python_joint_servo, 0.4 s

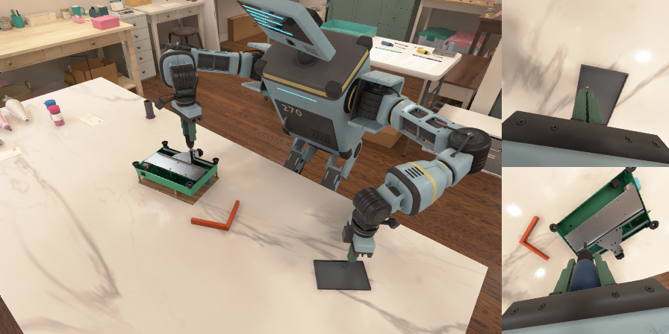R joints 134 40 -90 99 -79 97 -110, 522 -196 226, 1 0 -100, -17 -99 0, 34. L joints 130 72 -113 102 -88 74 156, 476 428 48, 0 -5 -100, 80 60 -3, 2. Torso joints 355. Base. Camera 1126 597 827, -61 -52 -60, -65 76 1
right.servo_j([2.344, 0.701, -1.569, 1.730, -1.376, 1.693, -1.926])
right.gripper.move(0.034)
left.servo_j([2.267, 1.256, -1.979, 1.786, -1.535, 1.285, 2.731])
left.gripper.move(0.002)
torso.move(0.355)
base.move(0.000, 0.000, 0.000)

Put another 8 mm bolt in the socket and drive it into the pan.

right.servo_j([2.410, 0.570, -1.513, 1.696, -1.295, 1.755, -1.809])
right.gripper.move(0.000)
left.servo_j([2.263, 1.270, -1.896, 1.805, -1.372, 1.310, 2.271])
left.gripper.move(0.000)
torso.move(0.357)
